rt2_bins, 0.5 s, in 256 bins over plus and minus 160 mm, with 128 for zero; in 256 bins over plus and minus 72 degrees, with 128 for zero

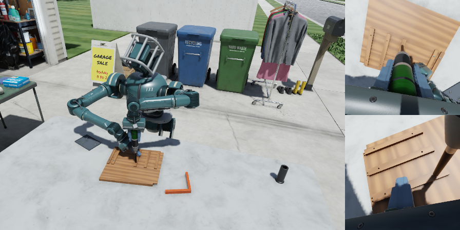R 399 94 36, 0 71 -71, 100 0 1, 0. L 463 105 194, 0 0 -100, 26 -97 0, 35. Base. Camera 1360 533 930, -83 -21 -51, -27 96 4

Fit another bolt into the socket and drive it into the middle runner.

0 128 128 128 129 128 128 255 128 128 124 128 128 128 255 128 128 128
